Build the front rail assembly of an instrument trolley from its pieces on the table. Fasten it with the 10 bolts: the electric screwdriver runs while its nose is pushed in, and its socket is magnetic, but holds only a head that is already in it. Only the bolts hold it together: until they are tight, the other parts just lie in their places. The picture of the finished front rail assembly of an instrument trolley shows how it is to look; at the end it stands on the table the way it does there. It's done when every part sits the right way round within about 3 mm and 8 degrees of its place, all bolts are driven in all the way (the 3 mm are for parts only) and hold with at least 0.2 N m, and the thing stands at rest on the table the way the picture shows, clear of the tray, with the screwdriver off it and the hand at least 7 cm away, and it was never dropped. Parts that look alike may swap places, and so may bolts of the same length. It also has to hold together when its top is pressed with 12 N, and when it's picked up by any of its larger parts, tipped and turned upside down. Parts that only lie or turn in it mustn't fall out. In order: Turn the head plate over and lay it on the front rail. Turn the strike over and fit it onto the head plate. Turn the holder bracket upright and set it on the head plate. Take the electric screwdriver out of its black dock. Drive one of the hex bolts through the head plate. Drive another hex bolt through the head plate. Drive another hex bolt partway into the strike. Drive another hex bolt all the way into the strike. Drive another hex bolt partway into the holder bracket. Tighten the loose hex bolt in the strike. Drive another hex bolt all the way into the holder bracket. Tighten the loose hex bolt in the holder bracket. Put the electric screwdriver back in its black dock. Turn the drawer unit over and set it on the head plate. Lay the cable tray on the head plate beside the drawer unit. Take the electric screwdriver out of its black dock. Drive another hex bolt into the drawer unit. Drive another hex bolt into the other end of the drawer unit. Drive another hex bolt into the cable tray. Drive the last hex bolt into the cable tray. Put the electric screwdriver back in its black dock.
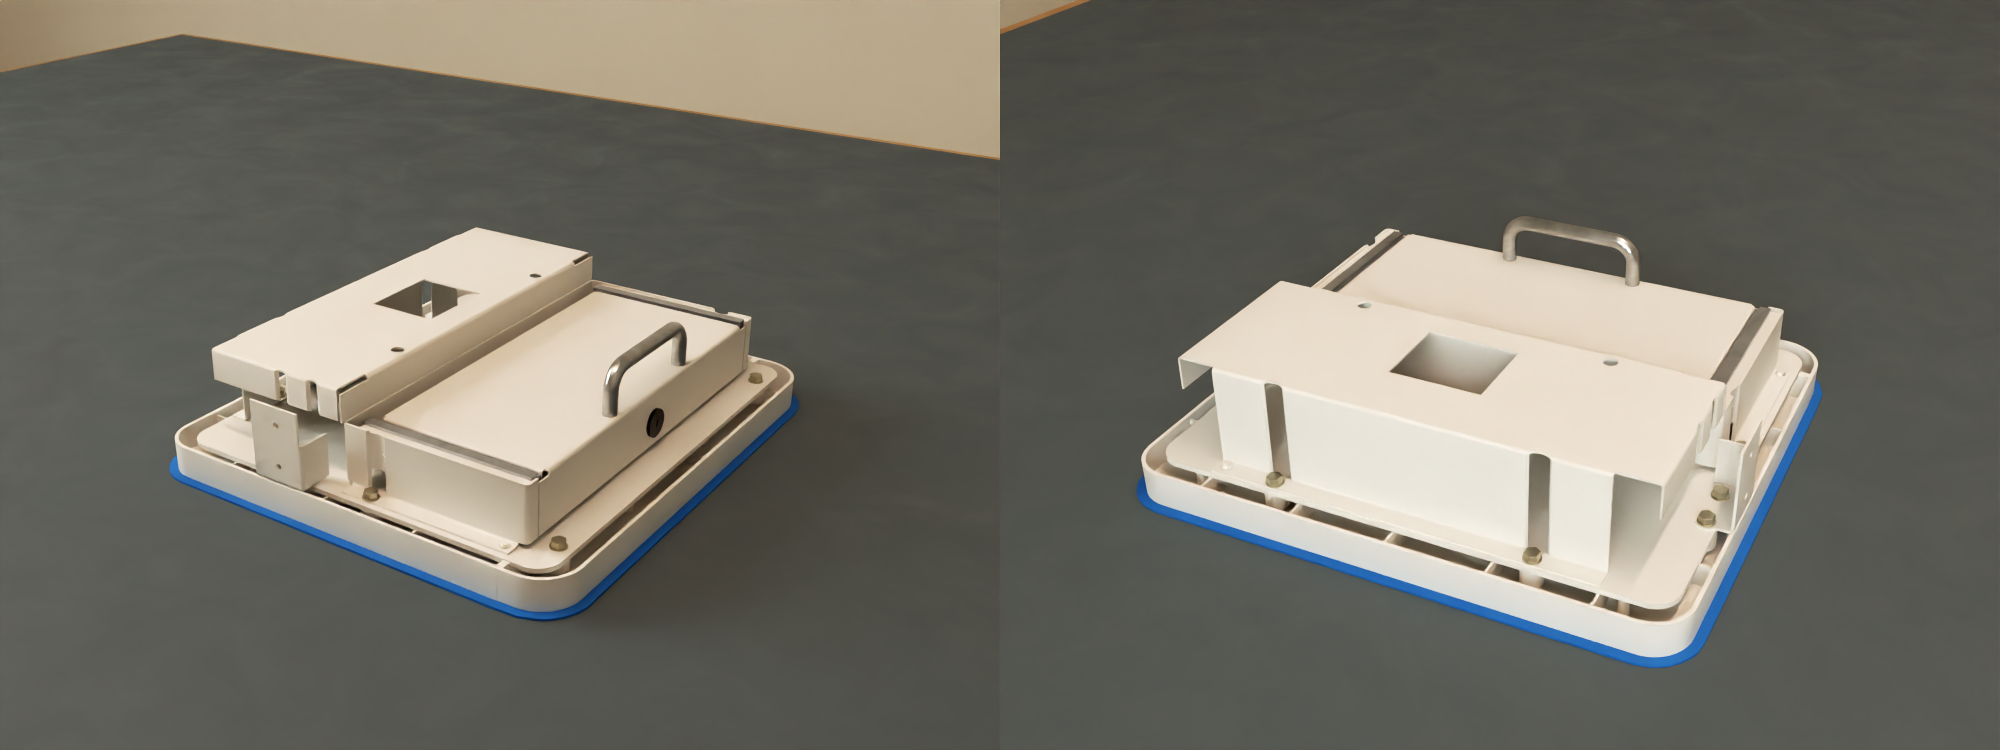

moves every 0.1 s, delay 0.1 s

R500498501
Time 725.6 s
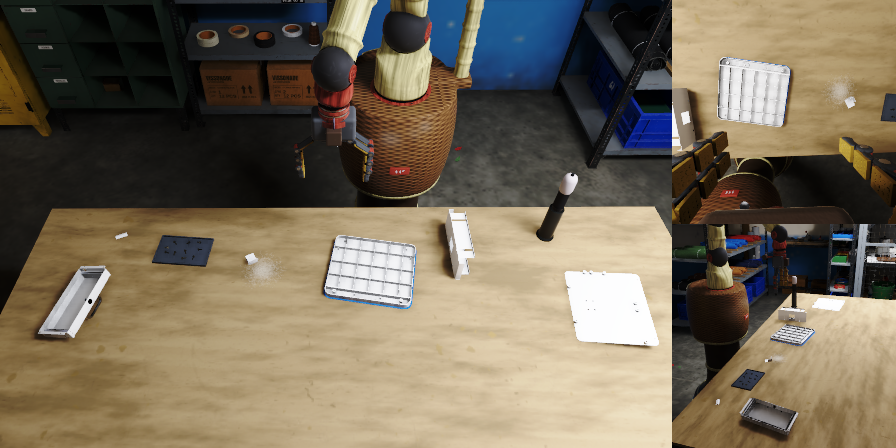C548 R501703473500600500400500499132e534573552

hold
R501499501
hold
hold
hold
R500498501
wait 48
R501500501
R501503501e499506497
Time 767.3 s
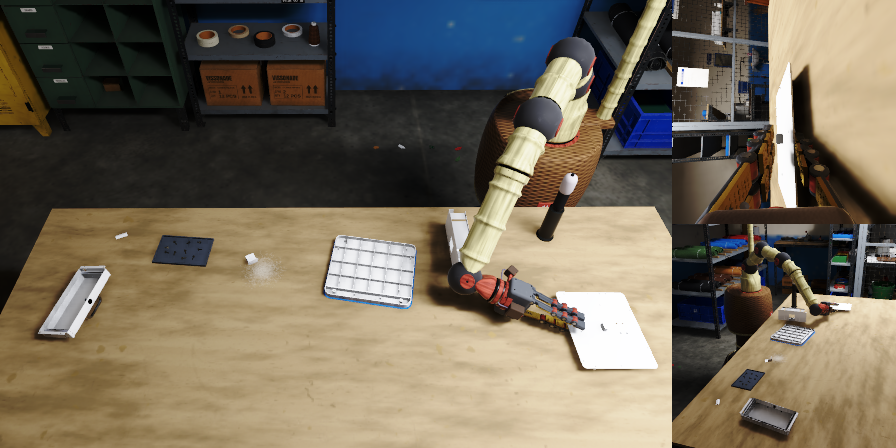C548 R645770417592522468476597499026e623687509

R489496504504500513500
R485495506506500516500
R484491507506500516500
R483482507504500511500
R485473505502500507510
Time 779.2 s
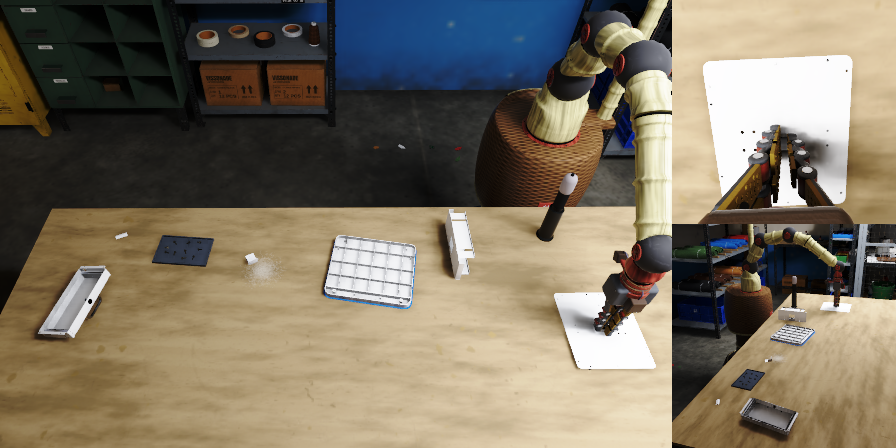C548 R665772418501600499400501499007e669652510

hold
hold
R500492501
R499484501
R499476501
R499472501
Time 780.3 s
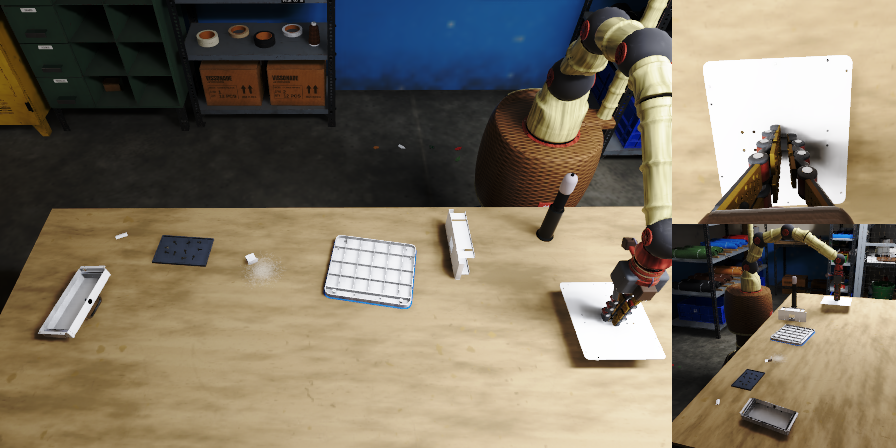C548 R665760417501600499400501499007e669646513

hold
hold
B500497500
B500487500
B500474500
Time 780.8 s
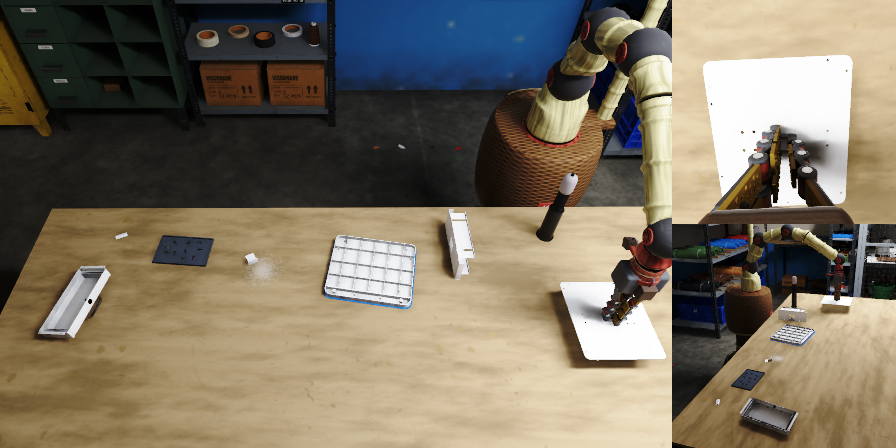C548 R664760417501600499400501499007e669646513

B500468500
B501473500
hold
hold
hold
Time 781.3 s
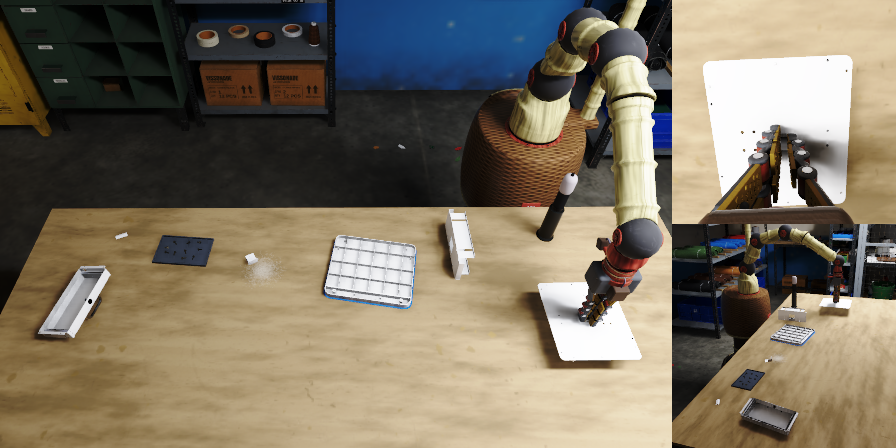C548 R651760417502600499400502500007e657646513

hold
hold
hold
hold
hold
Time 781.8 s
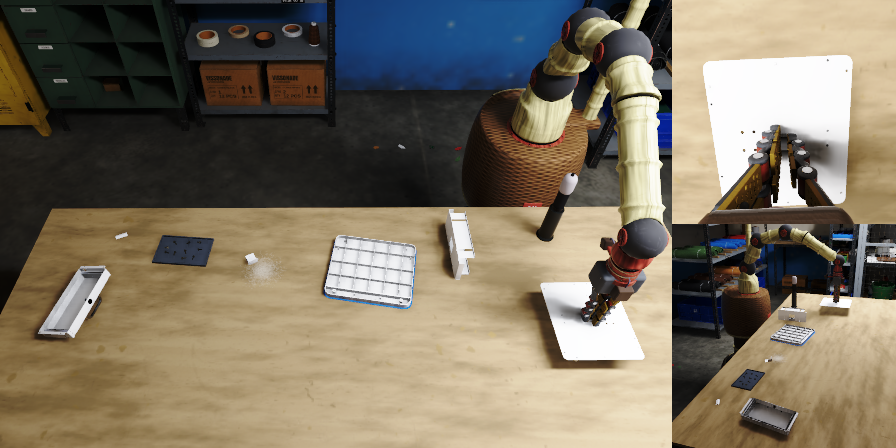C548 R652760417501600499400501499007e657646513

hold
hold
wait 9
R495493503500498500500
R486488505500496500500
R474481508500492500500
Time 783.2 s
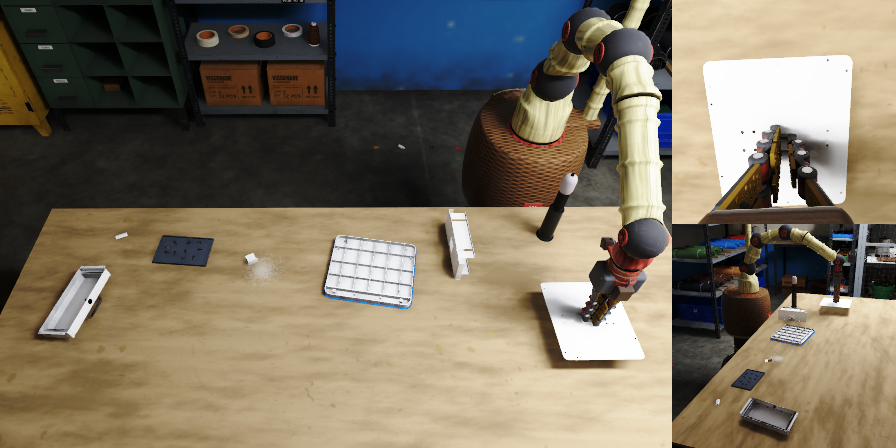C548 R652760417501600499400501498007e657646513

R463474510500489500500
R456471512500487500500
R453471514500487500500
R453474515500486500500
R452477514500485501500
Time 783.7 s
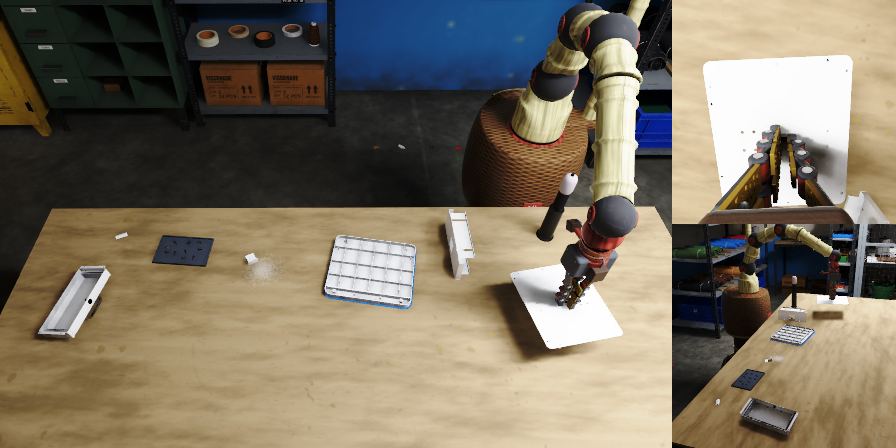C548 R632748422501600499402501478007e649640519

R450480513500485501500
R449482514500485501500
R449486515500485501500
R448489515500484501500
R448491515500484501500
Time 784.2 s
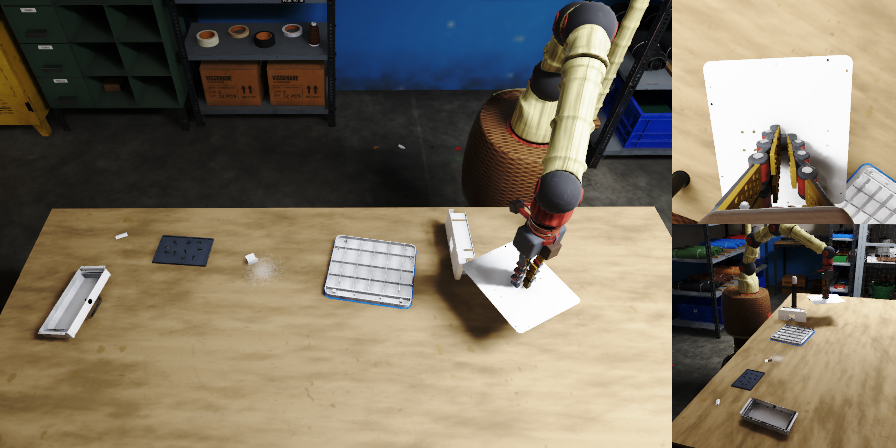C548 R605740429501600499413501451007e638637524

R449494514500484501500
R450497514500484501500
R449500515500484501500
R449501515500485501500
R451504515500485501500
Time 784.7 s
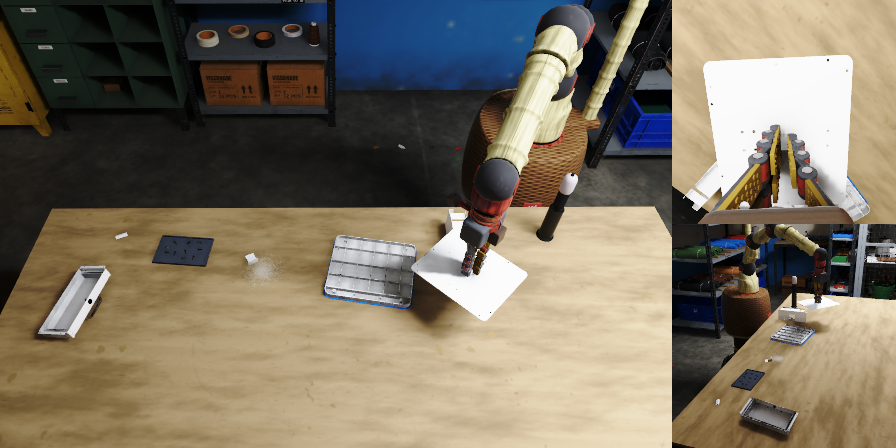C548 R577739436502600500432501427007e625640525

R452508515500484501500
R451510515500484501500
R451513516500485501500
R453517516500486501500
R454520515500486501500
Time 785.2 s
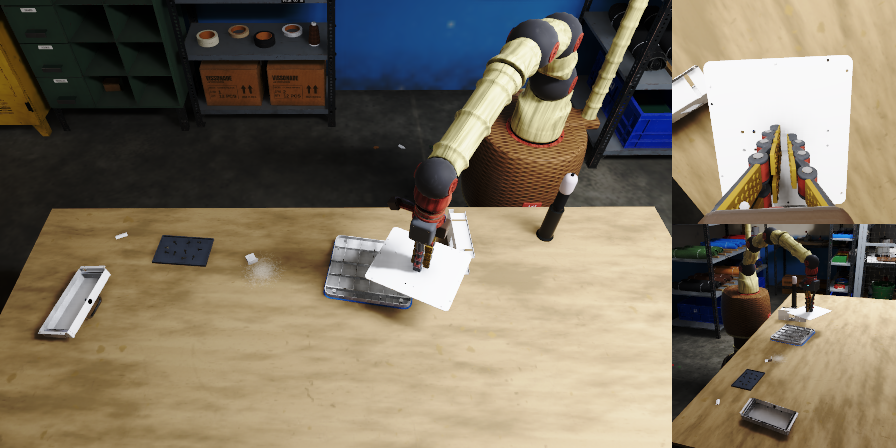C548 R550745444502600501456501410007e611648524

R454522514500486501500
R458523512499488501500
R465523510499490501500
R478522507500493501500
R492519503
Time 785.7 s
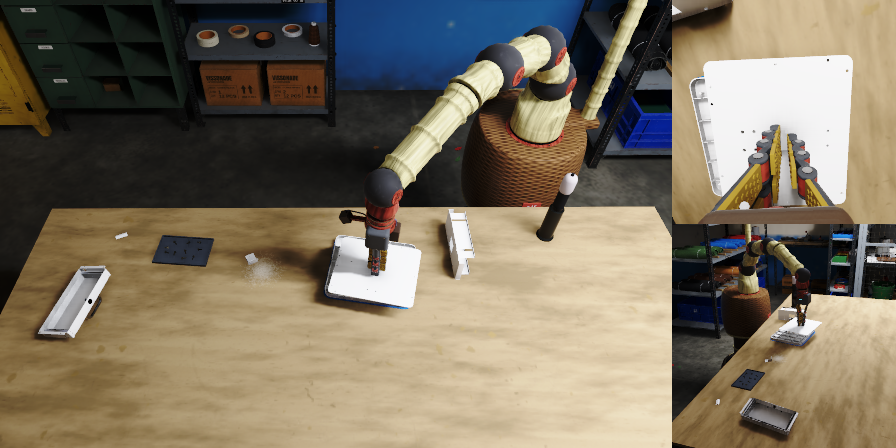C548 R526759450502600501479501402007e596662523

R501512501500499501500
R503503500
hold
R501495501
hold
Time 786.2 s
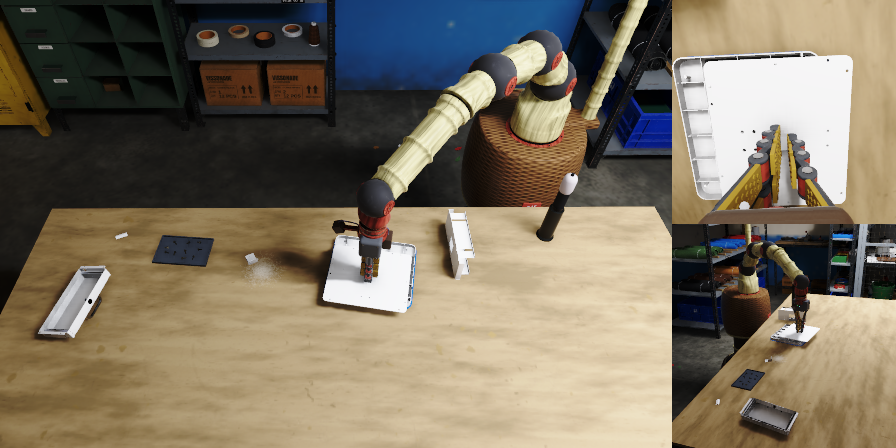C548 R523766451501600501483501402007e594666522

hold
hold
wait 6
R501496502
R502496504
R503497507
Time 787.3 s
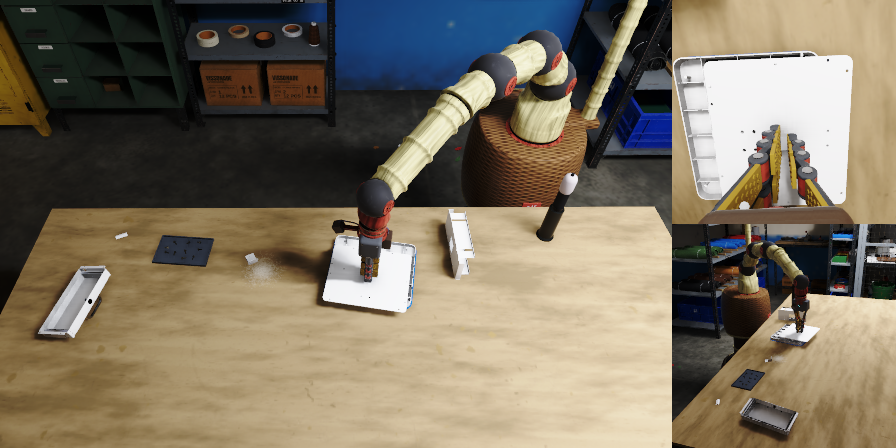C548 R523766451501600501483501402007e594667522

R503496507
R502496507
R503497507
R503497507
R502496507
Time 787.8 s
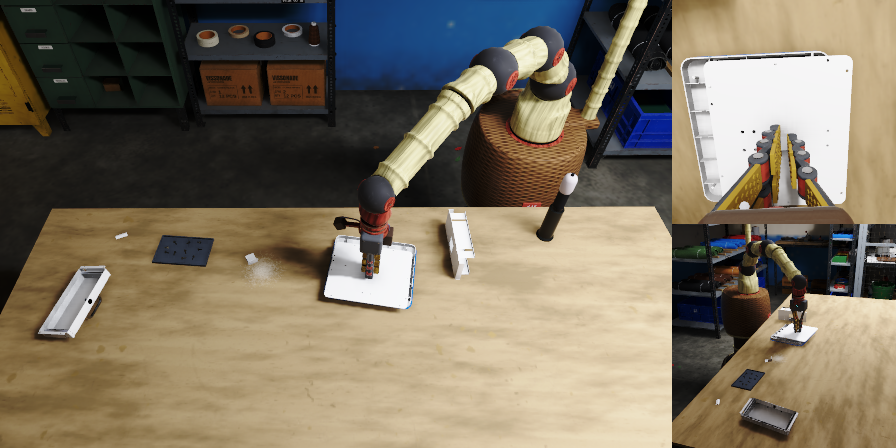C548 R524767454501600501483501402007e595664524

R502496507
R503497507
R503496507e500505501
R502496507
R503498508
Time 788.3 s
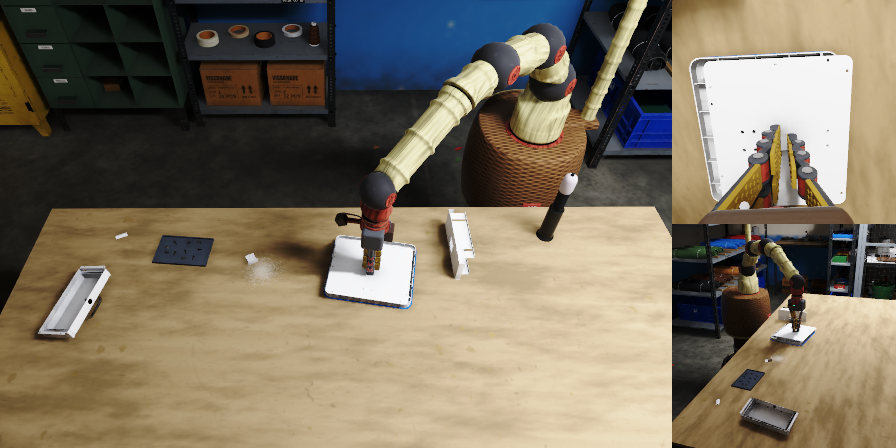C548 R525767457501600501483501402007e596662526

R501496506
R502497507
R502498507
R502498506
R502499504
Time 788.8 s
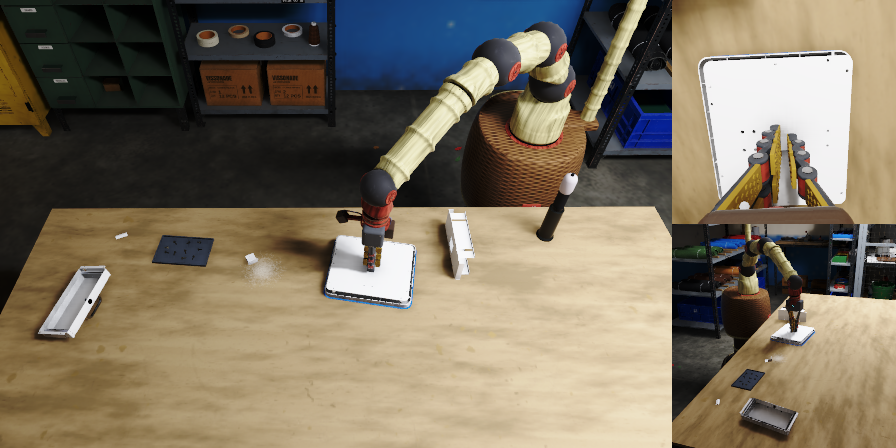C548 R525768460501600501483501402007e596661528

R502500502
R502501501
R502500500
R501498501
hold
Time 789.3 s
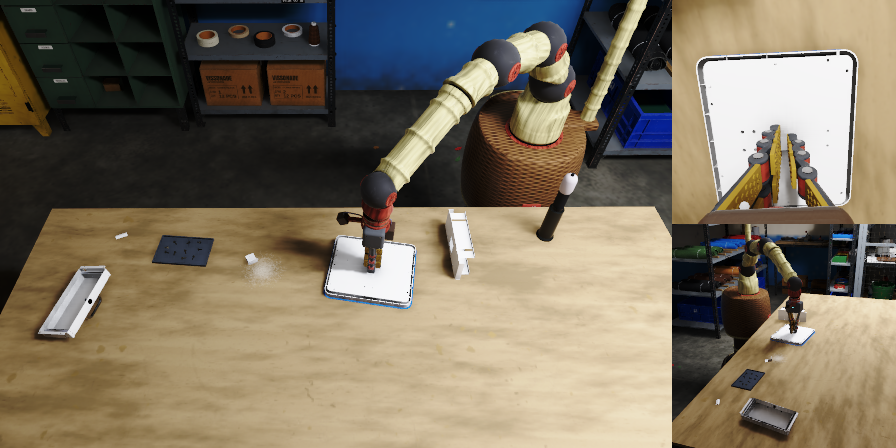C548 R526770461501600501483501402007e596661528

hold
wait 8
R501497501
R501498501500499500500
R501498501
R502499500
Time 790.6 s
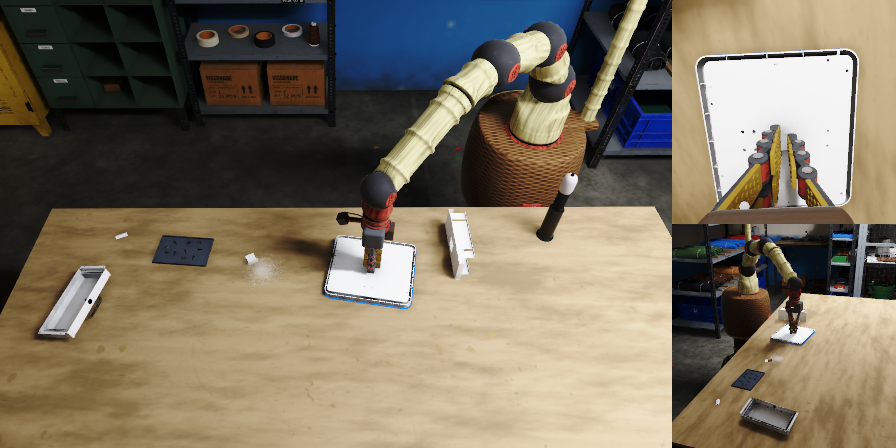C548 R525771461501600501483501401007e596661528

R502500500
R501496501
hold
hold
hold
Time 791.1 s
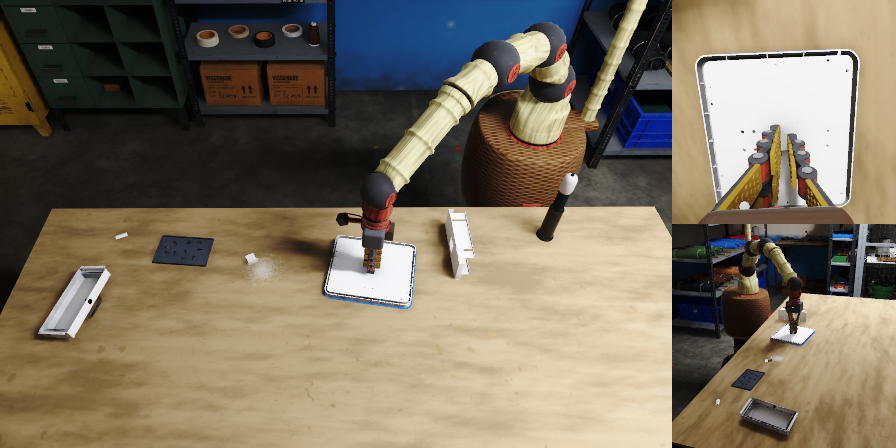C548 R525771461501600501483501401007e596662528

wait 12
R502498501500500500515
R502498500500500500513
hold
hold
R501497501
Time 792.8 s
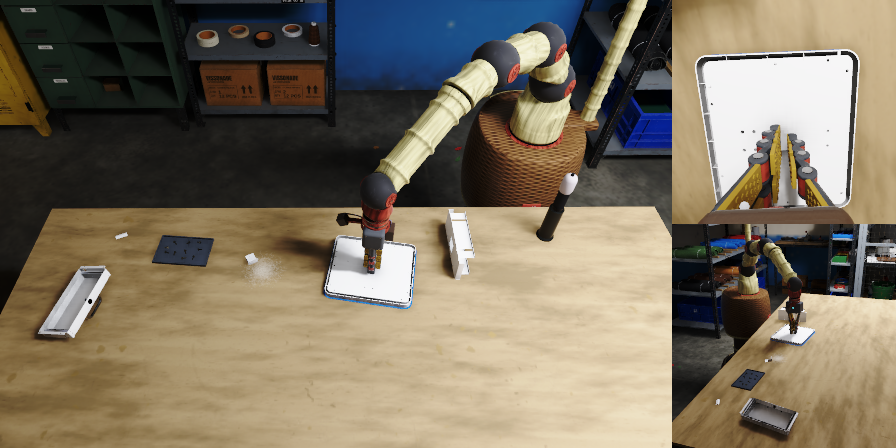C548 R526771461501600501483501401008e596662528

hold
hold
hold
hold
hold
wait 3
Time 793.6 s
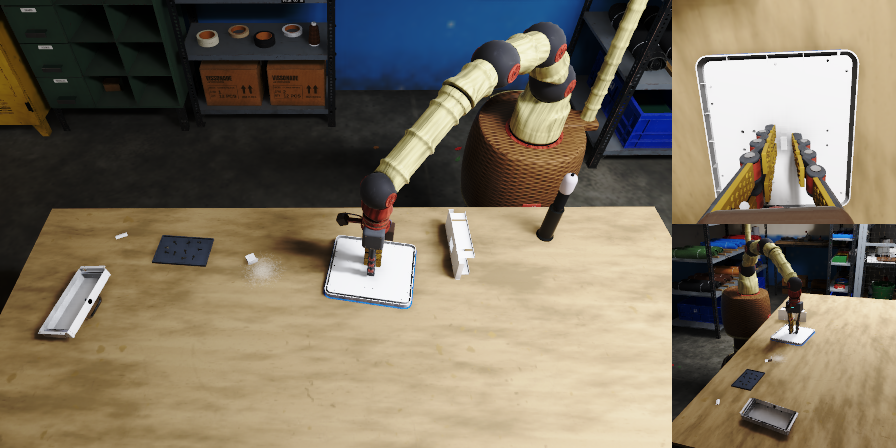C548 R526771461501600501483502401021e596662528

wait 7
R501498501500500500479
hold
hold
hold
hold
hold
hold
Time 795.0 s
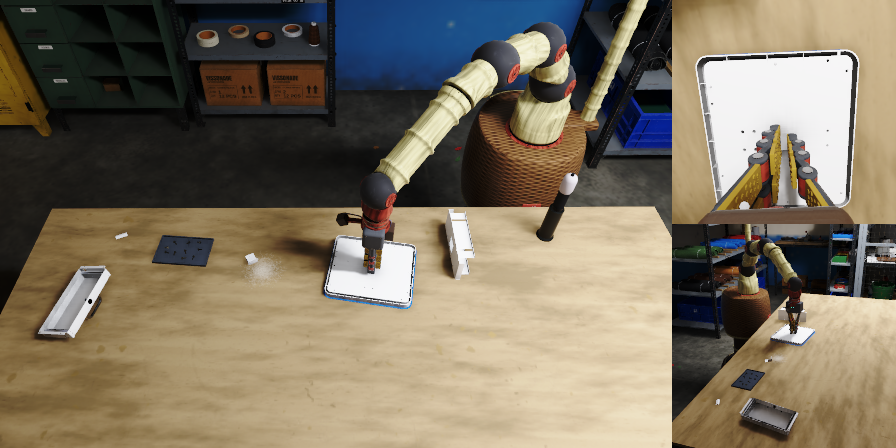C548 R526771461501600501483502401008e596662528

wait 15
R501497501
hold
R501496501
R501495501
R501494501
hold
hold
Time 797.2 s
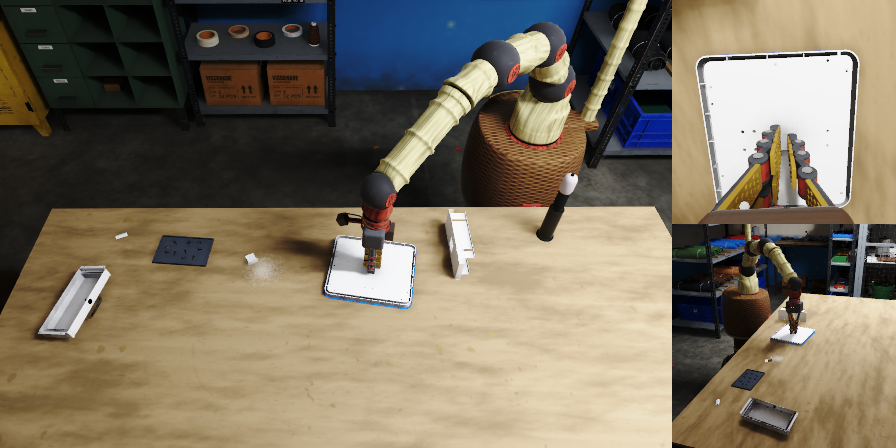C548 R526771461501600502483502401007e596662528

hold
hold
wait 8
R501496502500501501500
hold
hold
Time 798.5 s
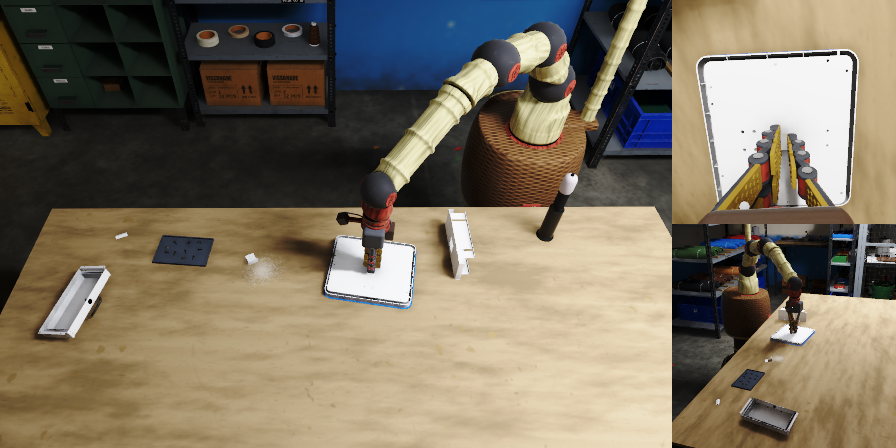C548 R526770461501600501483502402007e596661528

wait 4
R501496501
R501497501
R501498501
R501498501
R501499501
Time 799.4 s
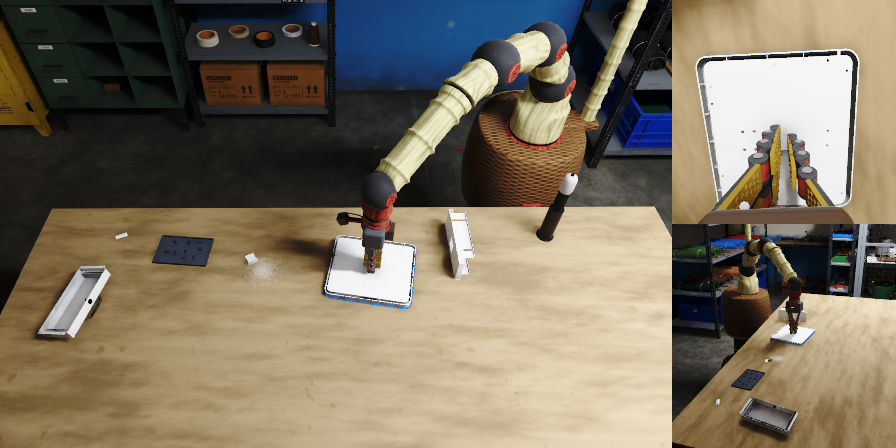C548 R526771461501600501483502402007e596661528

R501500501
hold
hold
hold
R501498501500500500500
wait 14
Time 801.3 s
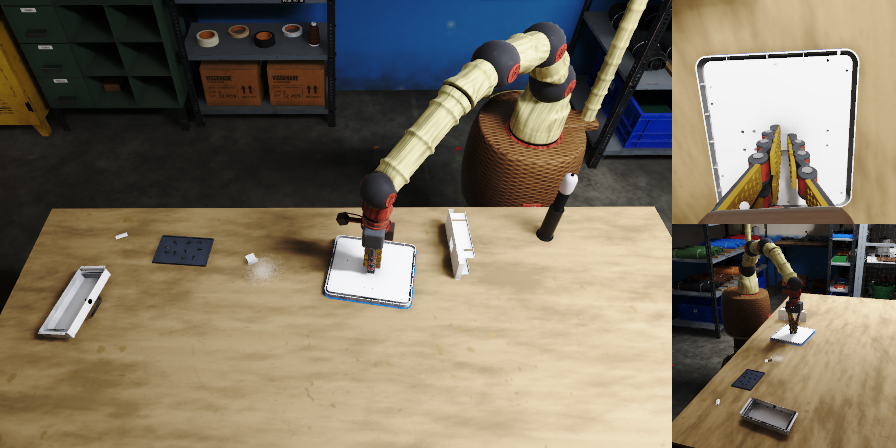C548 R526771461501600501483502402007e596662528

hold
R501497501
R501496501
hold
R501495501
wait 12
R501496501
hold
hold
hold
hold
hold
hold
hold
hold
hold
hold
hold
R501496501500500501515
R501496501500500501513
hold
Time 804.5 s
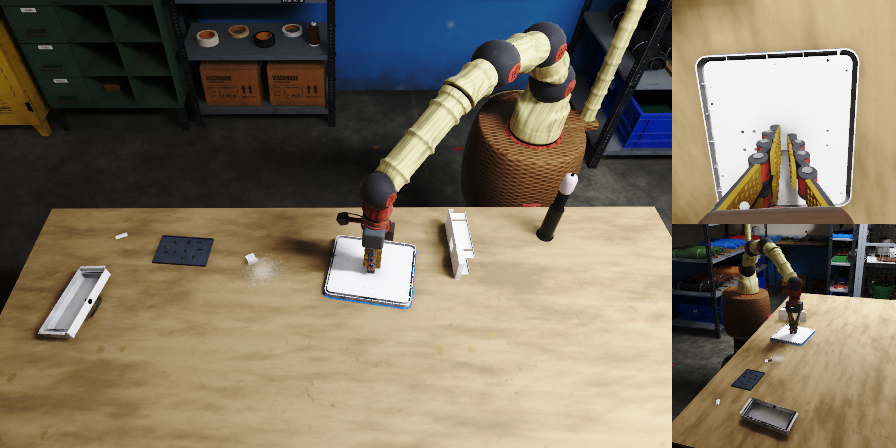C548 R526771461501600501483502402007e596661528

hold
hold
hold
hold
hold
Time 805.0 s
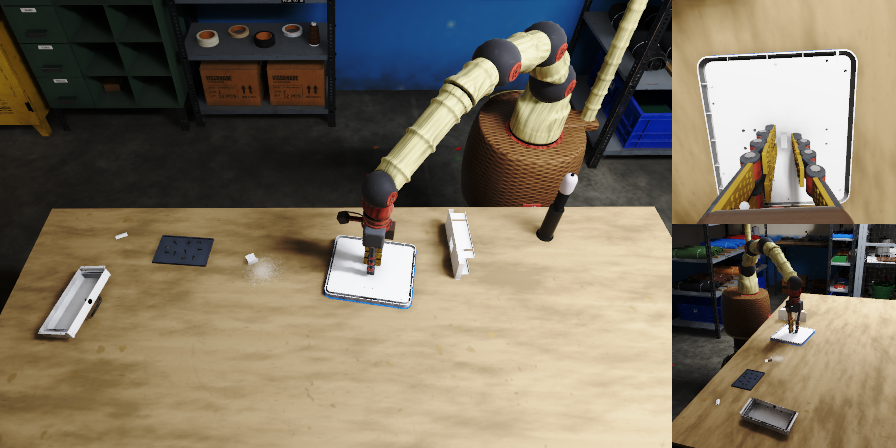C548 R526770461500600501483501402021e596661528

hold
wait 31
R501497501
R501491501
R500483500
R500475500
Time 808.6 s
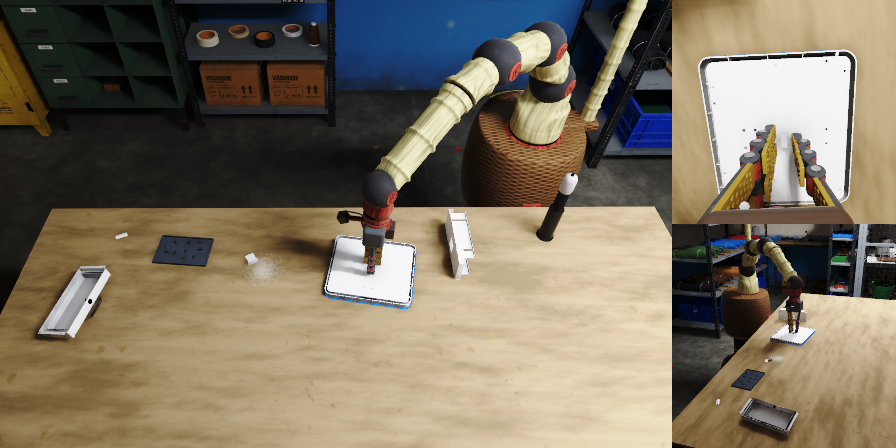C548 R526768461501600502483502402021e596661528

R501472501
R502474501
R502479500
R501488500
R501495501
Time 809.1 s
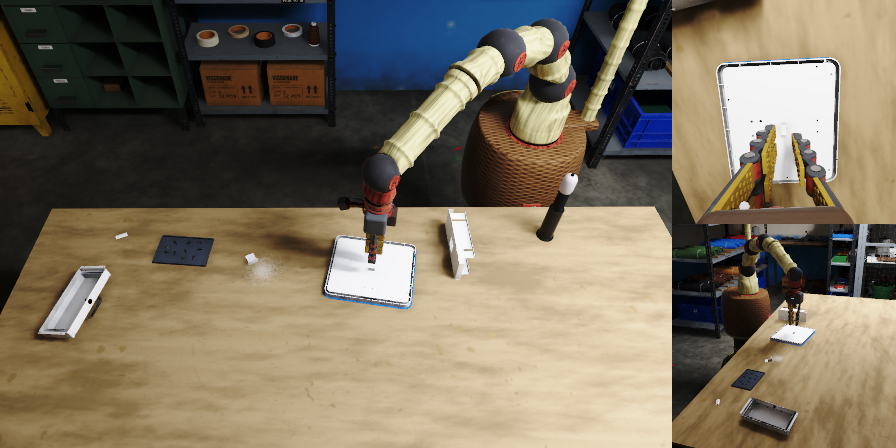C548 R526756460500600501483501402021e598656530

hold
hold
hold
B500498500
B500493500
B500486500
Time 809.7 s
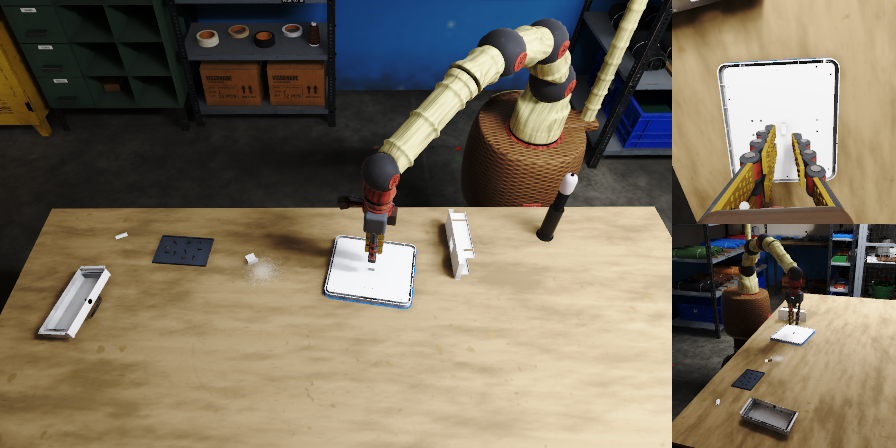C548 R526756461500600501483502402021e598656530

B500479500
B500473500
B501467500
B501461500
B500456500
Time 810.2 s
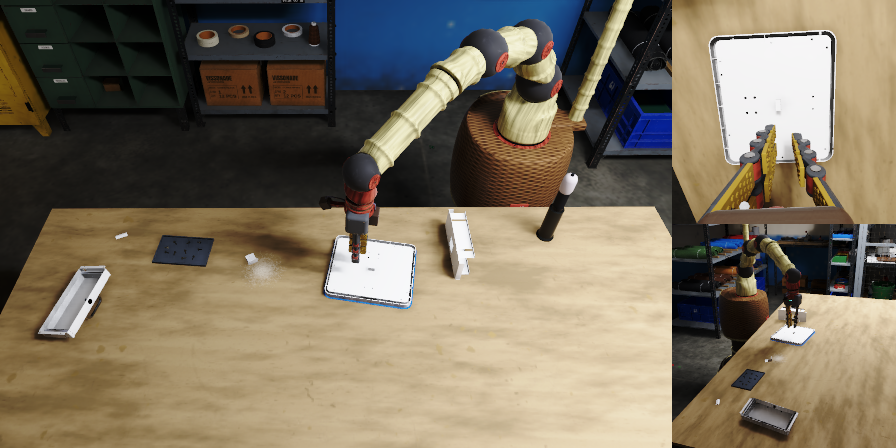C548 R513756460501600501483502402021e586656529

B500451499
B501446499
B501442500
B501439500
B501437500
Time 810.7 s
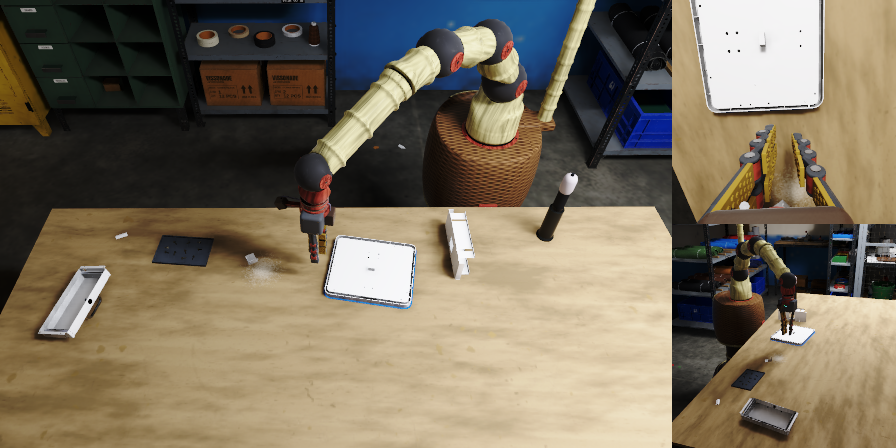C548 R486756460501600501482502402021e559656529

R501497501 B501435500
B500434499
B500434499
B501434500
B501434500
